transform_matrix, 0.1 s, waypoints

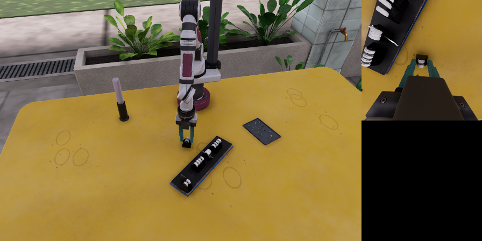R 301 -95 43, 0 0 -100, -36 -93 0, 32. Camera 1053 -237 860, -73 11 -68, 18 98 -2
matrix: 0.932 -0.362 -0.004 0.301 -0.362 -0.932 0.003 -0.095 -0.005 -0.001 -1.000 0.043; gripper: 0.032

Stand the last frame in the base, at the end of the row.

matrix: 0.937 -0.350 -0.001 0.301 -0.350 -0.937 0.012 -0.095 -0.005 -0.011 -1.000 0.044
